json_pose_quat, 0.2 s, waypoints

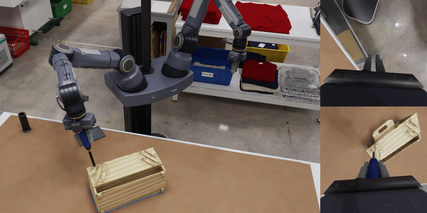R 439 -556 315, 11 9 -99, 61 78 14, 30. L 344 329 313, 0 -1 -100, -26 97 -1, 11. Base. Camera 1339 -798 1186, -66 43 -62, 54 84 2
{"right": {"position": [0.439, -0.556, 0.315], "rotation": [0.040, 0.326, 0.943, 0.061], "gripper": 0.030}, "left": {"position": [0.344, 0.329, 0.313], "rotation": [0.003, 0.132, -0.991, 0.005], "gripper": 0.011}, "base": [0.000, 0.000, 0.000]}

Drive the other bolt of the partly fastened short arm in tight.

{"right": {"position": [0.422, -0.553, 0.311], "rotation": [0.054, 0.325, 0.940, 0.086], "gripper": 0.000}, "left": {"position": [0.344, 0.330, 0.313], "rotation": [-0.003, 0.128, -0.992, 0.004]}}
